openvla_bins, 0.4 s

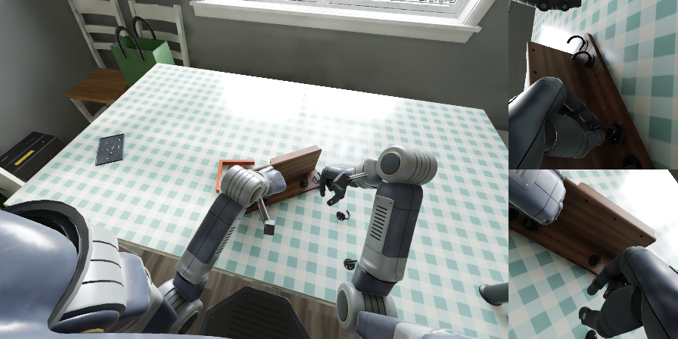R 202 77 585, -7 74 67, -34 -65 69, 8, tips 15 30 124, 15 63 126, 7 44 74, -10 40 66, -21 39 59. L 34 72 652, -23 31 92, -88 34 -33, 0, tips 15 -41 125, 16 -53 125, 6 -44 71, -10 -41 64, -22 -39 57. Base. Head 15 53. Camera 623, 0 -60 -80

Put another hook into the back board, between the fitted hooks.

133 141 117 128 81 65 21 128 128 128 128 128 128 128 128 128 128 128 128 128 128 128 128 128 128 128 128 128 0 128 128 128 128 128 128 128 128 128 128 128 128 128 128 128 128 128 128 128 128
